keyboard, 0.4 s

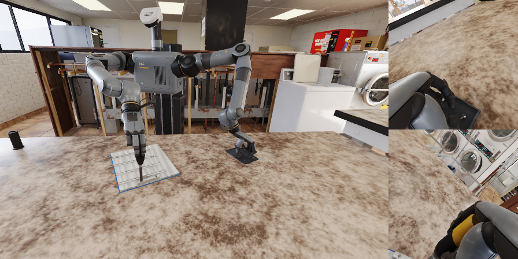R -193 322 581, 0 100 -3, 34 -3 -94, 27, tips 17 27 123, 26 70 124, 6 70 124, -14 42 56. L 265 466 782, -5 97 -25, -100 -5 1, 1, tips 17 -34 108, 25 -59 109, 6 -44 74, -13 -40 67. Base. Camera 1245, 1 38 92, 100 -2 0

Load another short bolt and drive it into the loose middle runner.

R> a11 r1 s1 i1 l4 x15 L> x1
